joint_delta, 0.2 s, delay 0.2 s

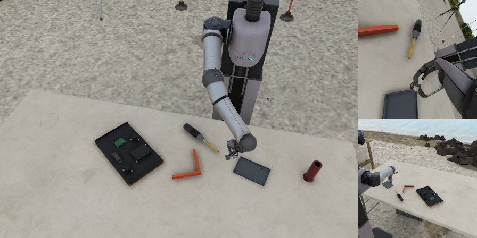R joints 81 -2 62 45 113 92 13, 487 9 55, 9 10 -99, -85 -50 -13, 0, tips 15 34 90, 16 45 91, 6 36 57, -8 35 51. Torso joints 809. Base. Camera 1225 -64 1125, -64 -15 -76, -21 98 -1

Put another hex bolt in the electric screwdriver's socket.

R530525475592437477371501t500501500i500499499m500500500r500500500 B500500500
